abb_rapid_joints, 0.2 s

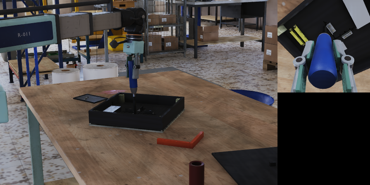R joints -24 91 130 130 -1 -98 10, 683 278 199, -10 -6 -99, -25 97 -4, 31. Torso joints 685. Base. Camera 16 -1396 583, 37 90 -25, 92 -39 -2
MoveAbsJ [-24.1,90.8,129.6,129.6,-1.3,-97.5,9.8], vmax, fine, tool0;
g_MoveTo 31.1;
Set_torso [685.0];
Set_base [0.0,0.0,0.0];

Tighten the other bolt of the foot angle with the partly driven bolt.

MoveAbsJ [-23.1,90.6,132.0,132.0,0.5,-98.1,8.7], vmax, fine, tool0;
g_MoveTo 21.5;
